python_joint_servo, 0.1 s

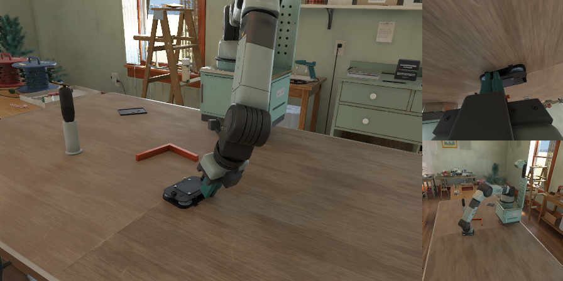R joints -33 70 -8 76 -13 58 -30, 456 137 27, -19 -47 -86, 93 -38 0, 6. Camera 1023 478 414, -80 -48 -37, -52 85 3
arm.servo_j([-0.582, 1.230, -0.138, 1.330, -0.224, 1.017, -0.515])
arm.gripper.move(0.006)

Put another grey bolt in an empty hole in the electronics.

arm.gripper.move(0.020)
